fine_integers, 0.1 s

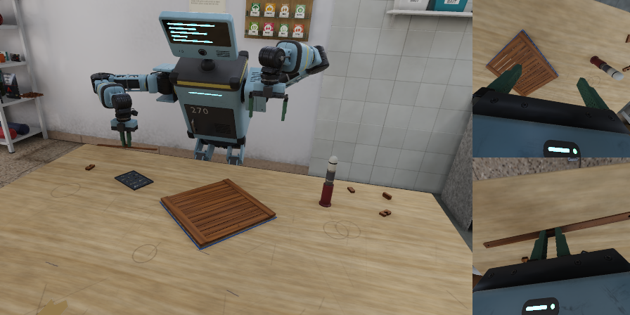R 365 -335 80, 0 0 -100, -14 99 0, 17. L 480 345 329, 0 0 -100, 0 100 0, 110. Base. Camera 1576 475 646, -89 -19 -41, -23 97 4
36511,-33486,8017,2132,-31304,-37,1664,47959,34481,32883,31,31369,54,11000,0,0,0

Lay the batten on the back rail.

36509,-33419,8039,2107,-31319,-25,875,47960,34568,32853,30,31369,40,11000,0,646,0
